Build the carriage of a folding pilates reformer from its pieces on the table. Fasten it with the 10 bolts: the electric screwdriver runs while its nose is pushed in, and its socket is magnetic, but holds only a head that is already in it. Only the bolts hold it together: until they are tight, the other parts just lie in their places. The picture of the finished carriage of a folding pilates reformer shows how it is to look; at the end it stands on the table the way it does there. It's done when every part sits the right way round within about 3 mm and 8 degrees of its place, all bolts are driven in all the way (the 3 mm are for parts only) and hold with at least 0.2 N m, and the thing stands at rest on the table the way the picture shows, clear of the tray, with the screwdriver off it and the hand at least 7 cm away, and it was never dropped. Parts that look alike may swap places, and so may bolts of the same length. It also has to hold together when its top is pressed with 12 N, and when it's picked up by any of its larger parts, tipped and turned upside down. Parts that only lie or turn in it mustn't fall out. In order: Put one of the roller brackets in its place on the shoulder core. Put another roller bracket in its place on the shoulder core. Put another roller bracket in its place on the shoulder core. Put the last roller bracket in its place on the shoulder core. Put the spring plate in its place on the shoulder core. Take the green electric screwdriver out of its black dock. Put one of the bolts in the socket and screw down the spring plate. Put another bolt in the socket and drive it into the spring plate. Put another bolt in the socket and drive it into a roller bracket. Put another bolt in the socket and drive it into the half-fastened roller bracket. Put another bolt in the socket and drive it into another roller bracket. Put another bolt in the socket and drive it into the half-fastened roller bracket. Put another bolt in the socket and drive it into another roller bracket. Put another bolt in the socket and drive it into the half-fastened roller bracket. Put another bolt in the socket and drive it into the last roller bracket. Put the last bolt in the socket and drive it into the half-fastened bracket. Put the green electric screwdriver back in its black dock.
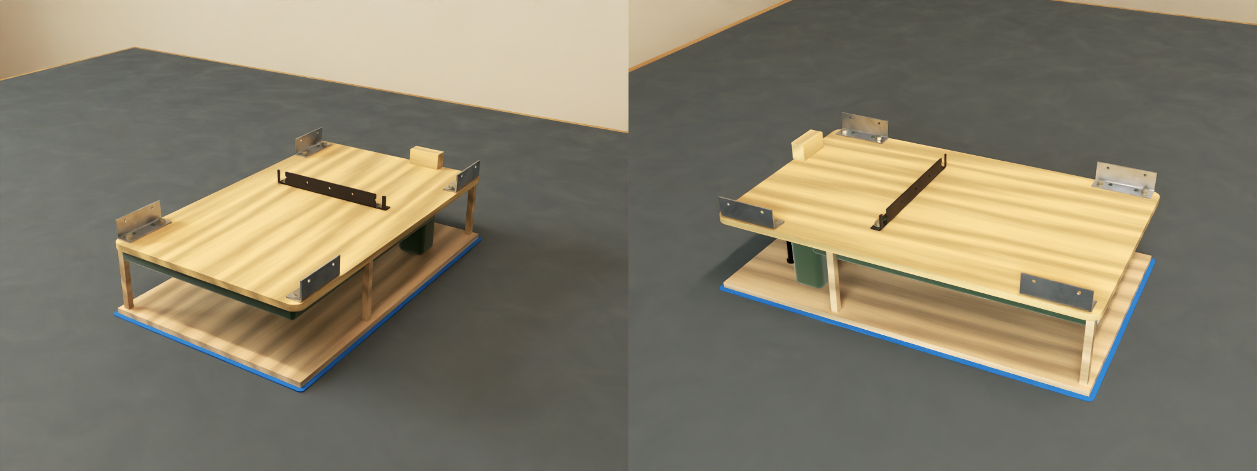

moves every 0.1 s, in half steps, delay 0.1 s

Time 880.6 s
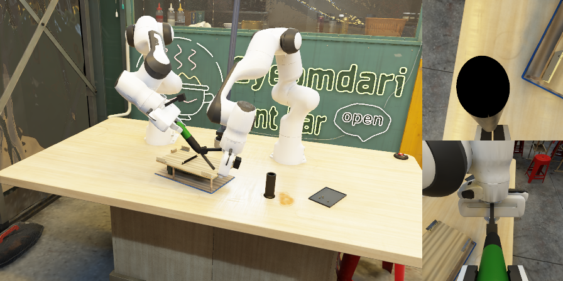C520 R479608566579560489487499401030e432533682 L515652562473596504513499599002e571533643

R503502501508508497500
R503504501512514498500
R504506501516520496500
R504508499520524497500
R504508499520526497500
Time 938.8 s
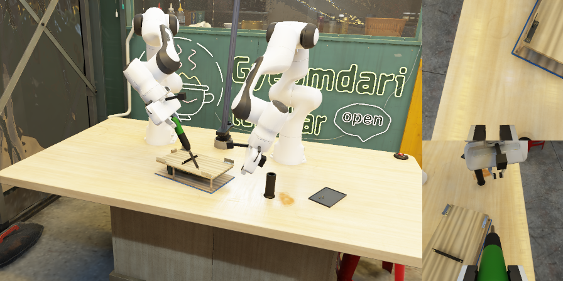C520 R471610588561578487472506404030e437522702 L539648564462592505513500599014e589526645

R462490590506500534500 L607498513498500484500
R464492589506500534500 L605500513498502484500
R467494580505498530500 L604504511498500484504
R471496568504498524500 L603508508498500484500
R477500553505500519500 L599516505498500484500
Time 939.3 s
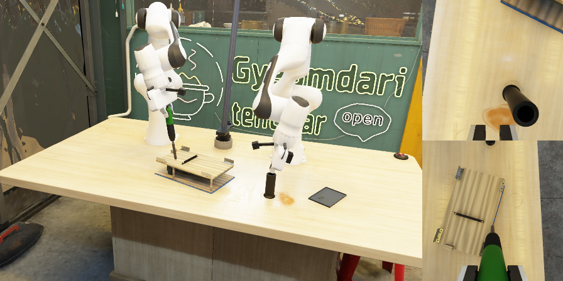C520 R462608609537592490470501405030e437517726 L564648567474596504514500599014e597521651

R483502540504500516500 L597524503498500484497
R488504526503500509500 L595530504498500484500
R494502513 L595532504498500484500
R498504505501500502500 L593534509498500484500
L595532515498500482500
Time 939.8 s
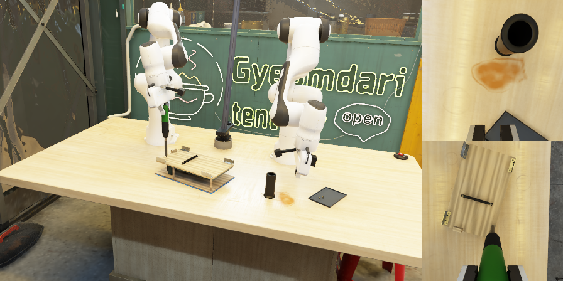C520 R457608620524597492470500405030e437517735 L590653569487599502514500599015e601521650

R500498500 L593532522498500484500
L585534523497500486500
L574536522497500486500e497510474
L564536517498500488500
L547534513499500492500
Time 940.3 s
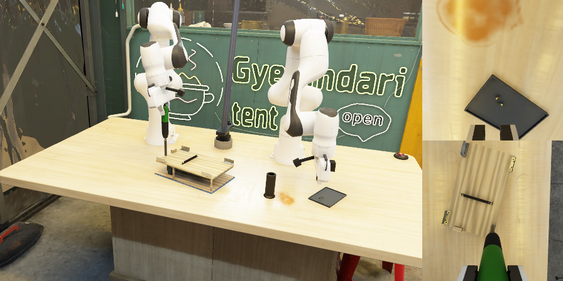C520 R457609620523597492470500405030e437517735 L616663574502600500514500599015e603523645

L532530507500498494500
L516524503
L506518500499500498500
L502510499
hold
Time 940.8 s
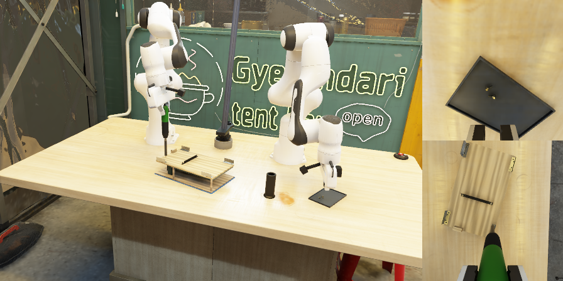C520 R457609620523597492470500404030e437517735 L623669576507600500514499599015e603527638

hold
hold
hold
hold
hold
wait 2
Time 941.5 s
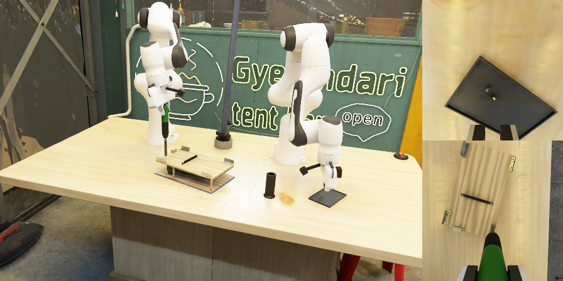C520 R457609620523597492470500404030e437517735 L623670576507600500514499599015e602527637

hold
hold
hold
hold
hold
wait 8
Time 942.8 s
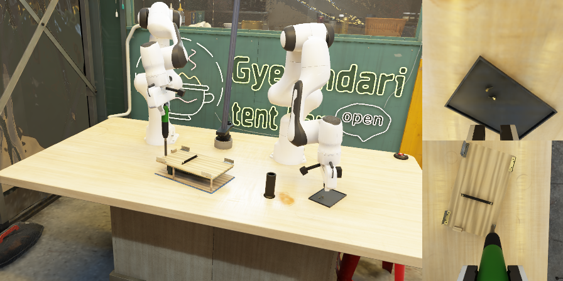C520 R457609620523597492470500404030e437517735 L623670576507600500514499599015e602527637

hold
hold
hold
hold
hold
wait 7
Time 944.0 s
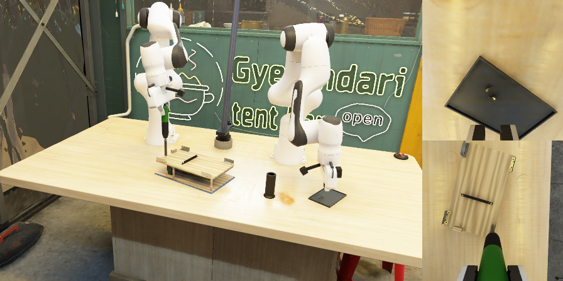C520 R457609620523597492470500404030e437517735 L623670576507600500514499599015e602527637

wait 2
R500500500
R498504501
R498510501
R496514501
R496516501
R497514499
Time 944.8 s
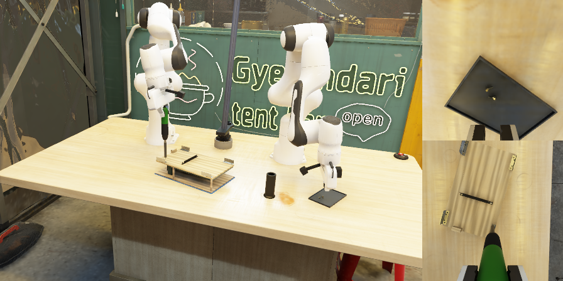C520 R456611620523597492470500405030e437517734 L623670576507600500514499599015e602527637

R499510498
R499506498
R497504499
R497504499
hold
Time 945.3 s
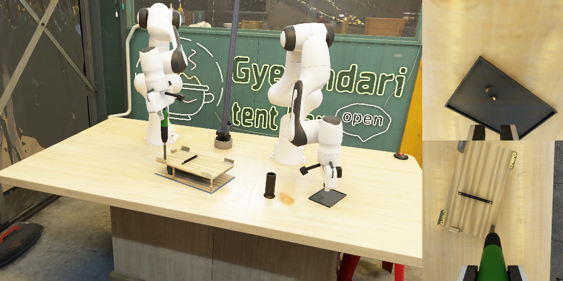C520 R456614620523597492470500404030e437517732 L623670576507600500514499599015e602527637

R500502500
R500504500
hold
R500500500
hold
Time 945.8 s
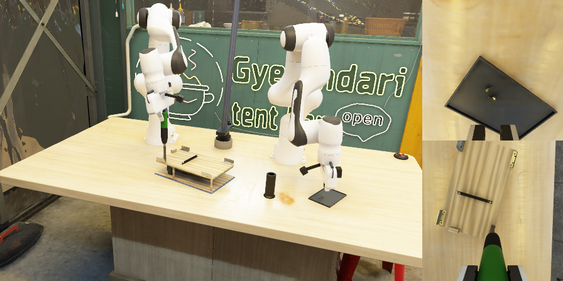C520 R456615620523597492470500404030e437517731 L623670576507600500514499599015e602527637

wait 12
R501500504
R502500506
R502500506
R499500503
R497500499
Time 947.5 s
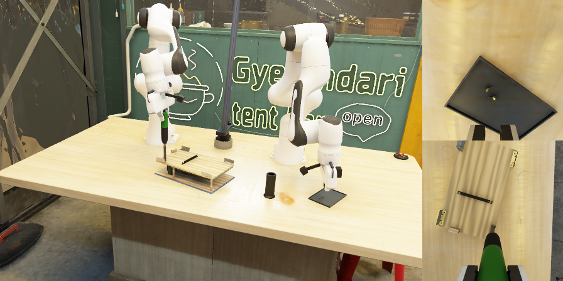C520 R456615621523597492470499405030e437517732 L623670576507600500514499599015e602527637

R498500494504500499500
R497500492
R498500494
R500502500
R502500506
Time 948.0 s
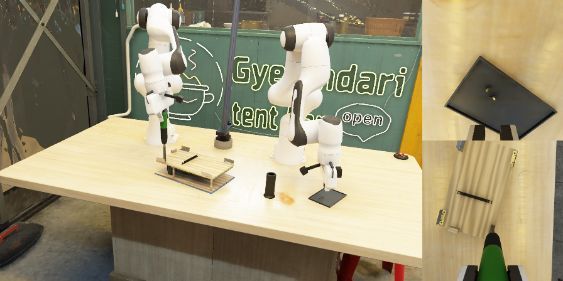C520 R456615619524597493470501404030e437517730 L623670576507600500514499599015e602527637

R503500508
R503502508500500500500
R500500500
R499500496
R498500494
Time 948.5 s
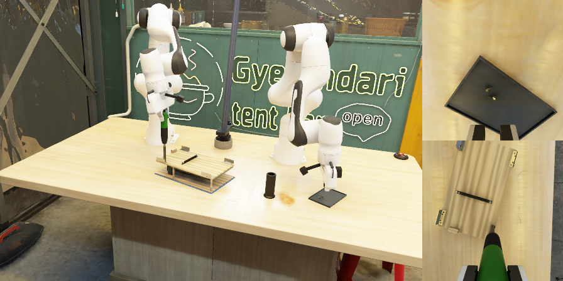C520 R456615620523597492470499404030e437517732 L624670576507600500514499599015e602527637

R499502496
R501502502
R502502506
hold
R502504499
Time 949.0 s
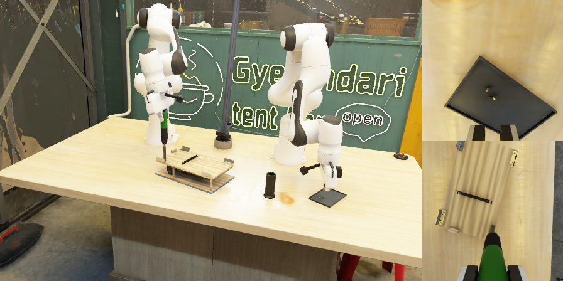C520 R456615620523597492470499405030e437517732 L623670576507600500514499599015e602527637

R501506497
hold
R500506500
R500508500
R500510500
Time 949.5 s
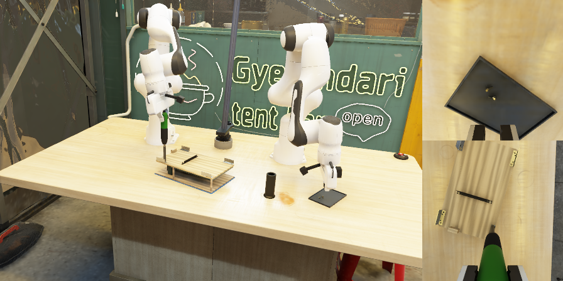C520 R456616620523597493470500405030e437517731 L623670576507600500514499599015e602527637

hold
R501508502
hold
R500508500
R500508500
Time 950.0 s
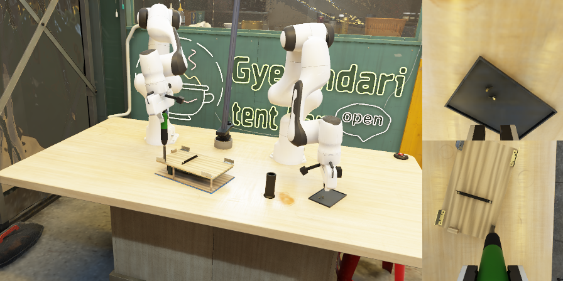C520 R456616620523597493470500405030e437517731 L623670576507600500514499599015e602527637

hold
hold
hold
hold
hold
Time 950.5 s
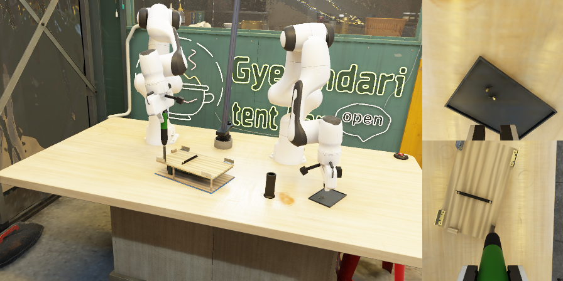C520 R456617620523597493470500405030e437517730 L623670576507600500514499599015e602527637

hold
R500508500
hold
R501508502
R501510502
